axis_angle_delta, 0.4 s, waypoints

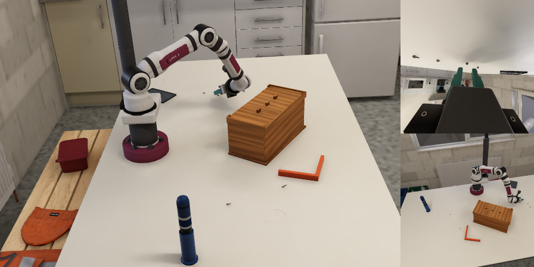R 266 434 29, -42 76 -50, -88 -48 0, 22. Camera 363 -1603 975, -8 87 -49, 100 5 -8

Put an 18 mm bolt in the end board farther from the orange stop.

position: -0.1 0.3 -0.3; gripper: 1.1
